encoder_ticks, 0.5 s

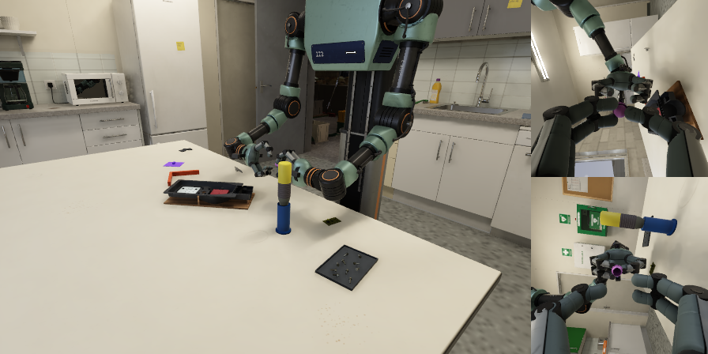R joints 1 6 66 94 -92 57, 381 -49 910, -1 100 -1, 17 -1 -98, 30, tips 0 -24 130, 12 23 131, -12 23 131. L joints 0 -1 67 89 -89 -123, 383 -6 915, 1 -100 1, 17 -1 -99, 7, tips 0 15 130, 12 -10 130, -12 -9 131. Torso joints 834. Base. Camera 1013 710 1221, -59 -73 -35, -78 63 0
2054,2111,2801,3122,998,2694,30,0,-24,130,12,23,131,-12,23,131,2049,2031,2810,3056,1033,651,7,0,15,130,12,-10,130,-12,-9,131,834,0,0,2048

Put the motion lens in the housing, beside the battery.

2054,2098,2803,3110,1003,2696,30,0,-24,130,12,23,130,-12,23,131,2050,2031,2809,3057,1032,650,0,0,11,128,12,-5,127,-12,-7,129,834,0,0,2048
